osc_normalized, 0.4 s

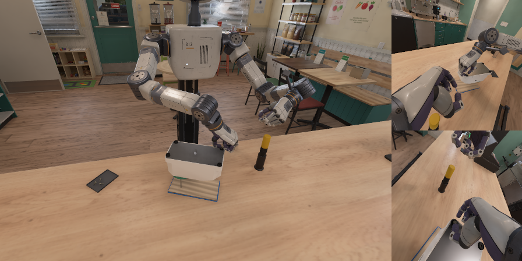R 625 -13 197, -14 -6 -99, 26 96 -10, 8, tips 18 30 106, 18 64 108, 7 44 74, -10 40 66, -21 40 59. L 570 156 290, -38 -66 -64, -87 50 0, 6, tips 18 -32 106, 18 -62 107, 6 -43 74, -10 -40 66, -21 -39 59. Base. Camera 1192 -284 687, -81 22 -55, 25 97 2

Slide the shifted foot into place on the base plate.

[-0.001, -0.033, 0.115, 0.000, 0.000, 0.000, 0.82, 0.000, 0.000, 0.000, 0.000, 0.000, 0.000, 0.000, 0.000, 0.000, 0.000, 0.000, 0.000, 0.000, 0.000, 0.000, 0.000, 0.000, 0.000, 0.000, 0.000, 0.000, 0.87, 0.000, 0.000, 0.000, 0.000, 0.000, 0.000, 0.000, 0.000, 0.000, 0.000, 0.000, 0.000, 0.000, 0.000, 0.000, 0.000, 0.000, 0.000]
